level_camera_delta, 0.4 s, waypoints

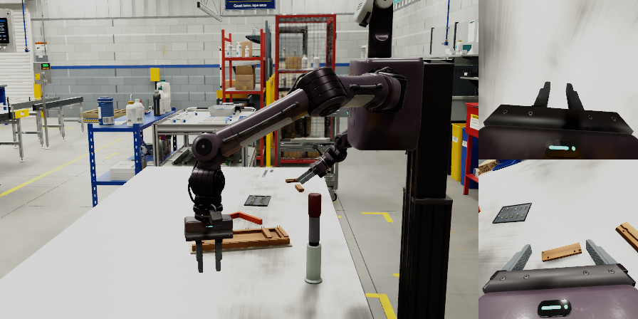R 276 531 2261, -81 58 -10, -1 15 99, 110. L -77 479 1152, 0 100 0, -98 0 -18, 31. Base. Camera 1336, 0 19 98, 100 1 0

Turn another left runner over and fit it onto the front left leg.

R500522501517488503500 L500500500 B500500500
